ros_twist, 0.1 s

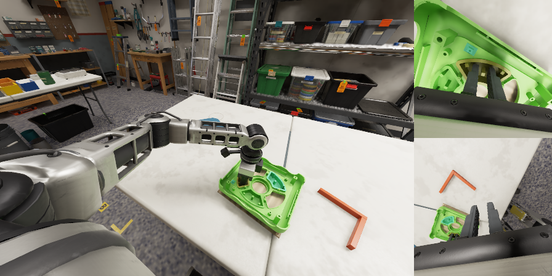R 390 -299 296, 0 0 -100, -87 -50 -1, 17. L 467 81 28, 0 -1 -100, 99 13 0, 17. Base. Head 30 38. Camera 115 43 485, 68 39 -61, 50 -87 0

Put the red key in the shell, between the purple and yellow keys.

right_twist: {linear: {x: 0.000, y: 0.000, z: 0.000}, angular: {x: 0.00, y: 0.00, z: 0.00}}
right_gripper: {position: 0.017}
left_twist: {linear: {x: 0.000, y: 0.000, z: 0.100}, angular: {x: 0.00, y: 0.00, z: 0.00}}
left_gripper: {position: 0.017}
cmd_vel: {linear: {x: 0.000, y: 0.000}, angular: {z: 0.00}}
head: {pan: 0.00, tilt: 0.00}
